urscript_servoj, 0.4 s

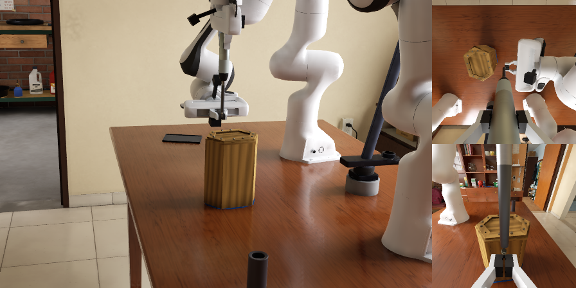R joints -108 -9 116 152 98 88 25, 429 -119 222, 0 99 -12, 100 0 0, 2. L joints -14 17 75 95 -17 81 63, 430 -104 439, 1 0 -100, 0 -100 0, 31. Camera 860 1435 626, -25 -92 -29, -97 25 3
servoj([-1.8893, -0.1585, 2.0220, 2.6520, 1.7074, 1.5428, 0.4379]) # right
rq_move(248) # right
servoj([-0.2462, 0.2897, 1.3019, 1.6621, -0.2948, 1.4067, 1.0929]) # left
rq_move(156) # left

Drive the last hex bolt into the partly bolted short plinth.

servoj([-1.8518, -0.0937, 2.0037, 2.6510, 1.6790, 1.4512, 0.4631]) # right
rq_move(241) # right
servoj([-0.2458, 0.2892, 1.3021, 1.6599, -0.2945, 1.4089, 1.0928]) # left
rq_move(186) # left
